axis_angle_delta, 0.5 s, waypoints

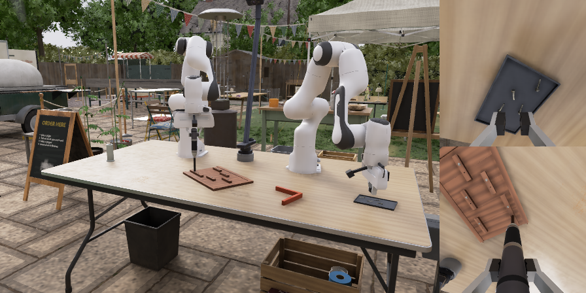R 395 -117 213, 1 1 -100, 54 -84 0, 30. L 397 714 53, 0 0 -100, -94 -34 0, 18. Camera 1811 738 511, -87 -44 -21, -45 89 0

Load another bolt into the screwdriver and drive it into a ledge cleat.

right position: -0.1 0.0 -0.3; rotation: 0.32 -0.94 -0.13 0.2; gripper: 0.0
left position: 0.0 0.0 0.0
